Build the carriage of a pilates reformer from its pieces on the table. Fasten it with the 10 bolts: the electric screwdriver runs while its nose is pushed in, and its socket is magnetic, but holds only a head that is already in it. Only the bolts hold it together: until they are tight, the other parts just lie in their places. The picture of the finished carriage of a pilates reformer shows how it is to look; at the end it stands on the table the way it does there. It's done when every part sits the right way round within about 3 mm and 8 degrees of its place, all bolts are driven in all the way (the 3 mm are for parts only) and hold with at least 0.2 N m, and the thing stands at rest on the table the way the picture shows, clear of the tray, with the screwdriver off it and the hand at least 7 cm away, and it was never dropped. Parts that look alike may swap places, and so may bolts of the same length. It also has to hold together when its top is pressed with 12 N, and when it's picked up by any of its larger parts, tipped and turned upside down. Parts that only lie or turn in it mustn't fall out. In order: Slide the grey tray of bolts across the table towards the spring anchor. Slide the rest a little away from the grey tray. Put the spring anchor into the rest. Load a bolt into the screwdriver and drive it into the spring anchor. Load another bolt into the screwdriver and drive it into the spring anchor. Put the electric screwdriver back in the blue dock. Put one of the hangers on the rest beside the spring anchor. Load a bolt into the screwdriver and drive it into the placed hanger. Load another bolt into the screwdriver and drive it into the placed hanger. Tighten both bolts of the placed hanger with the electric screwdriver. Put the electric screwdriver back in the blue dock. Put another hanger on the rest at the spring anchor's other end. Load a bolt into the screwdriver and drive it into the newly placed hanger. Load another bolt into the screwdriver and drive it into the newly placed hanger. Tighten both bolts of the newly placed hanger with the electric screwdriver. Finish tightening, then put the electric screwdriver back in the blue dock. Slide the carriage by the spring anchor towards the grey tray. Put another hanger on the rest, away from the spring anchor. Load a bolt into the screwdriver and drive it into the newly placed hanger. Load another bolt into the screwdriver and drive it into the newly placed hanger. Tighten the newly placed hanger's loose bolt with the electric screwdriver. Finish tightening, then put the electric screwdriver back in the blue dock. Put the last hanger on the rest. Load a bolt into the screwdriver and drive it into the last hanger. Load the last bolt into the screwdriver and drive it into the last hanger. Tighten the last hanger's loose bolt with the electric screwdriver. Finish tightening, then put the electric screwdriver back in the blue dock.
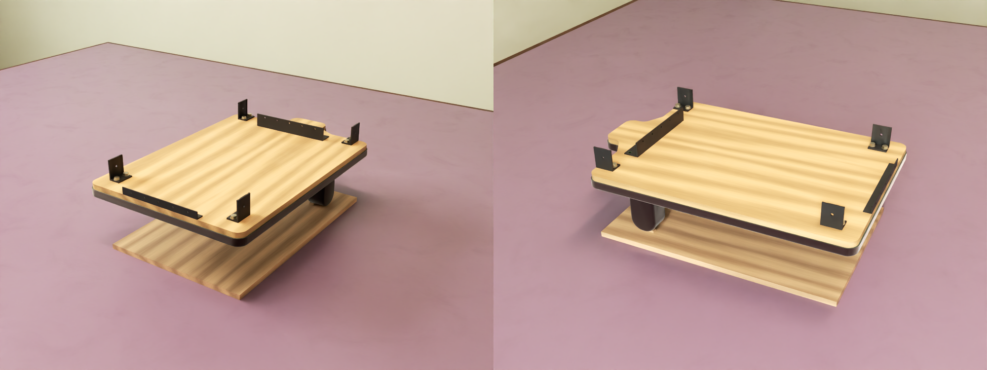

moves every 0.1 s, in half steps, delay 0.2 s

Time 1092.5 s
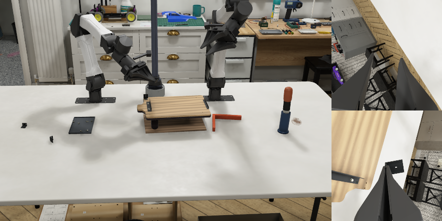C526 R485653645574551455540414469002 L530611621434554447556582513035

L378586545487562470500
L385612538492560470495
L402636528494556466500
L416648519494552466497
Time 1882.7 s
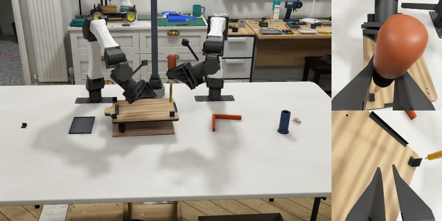C526 R486669635574567496556435449017 L500637625408540502507511599029

R523542445 L501498486
hold
hold
hold
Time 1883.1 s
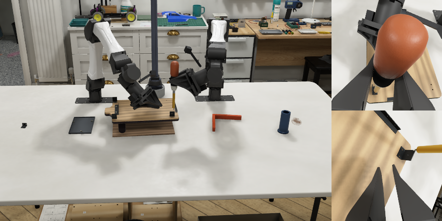C526 R492675626570568479557429459017 L502642622409540502504506600029

hold
hold
hold
hold
hold
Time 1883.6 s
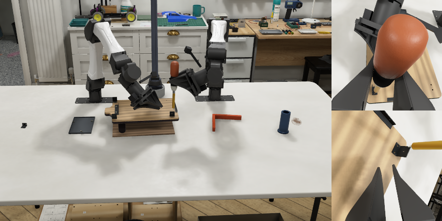C526 R492675624570567476556427461017 L502642622408540502504506600029

hold
hold
hold
hold
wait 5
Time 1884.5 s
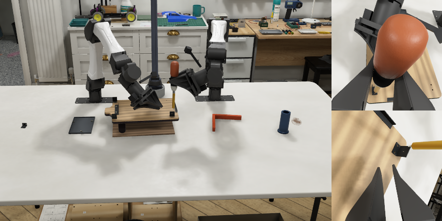C526 R492675624570567476557427461017 L502642622408540502504506600029

hold
hold
hold
hold
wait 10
